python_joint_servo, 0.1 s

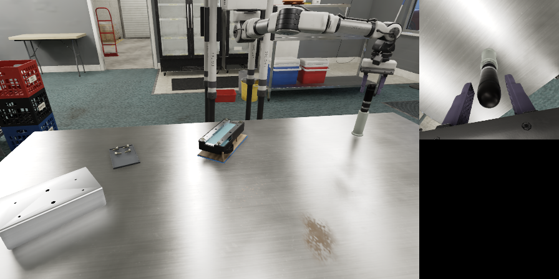R joints -8 101 -100 77 103 -83 -66, 666 432 203, 0 0 -100, -51 -86 0, 48. Torso joints 679. Base. Camera 1597 -342 520, -88 10 -47, 12 99 -1
arm.servo_j([-0.136, 1.762, -1.743, 1.336, 1.796, -1.457, -1.160])
arm.gripper.move(0.048)
torso.move(0.679)
base.move(0.000, 0.000, 0.000)

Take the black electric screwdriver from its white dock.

arm.servo_j([-0.137, 1.725, -1.758, 1.344, 1.762, -1.430, -1.150])
